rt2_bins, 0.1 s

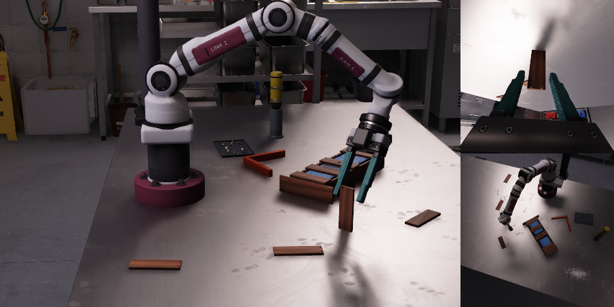R 386 -236 80, -39 -38 -84, 70 -71 0, 46. Camera 50 -1636 621, 6 95 -30, 100 -6 -1

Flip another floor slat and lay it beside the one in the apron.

0 127 127 129 138 117 128 107
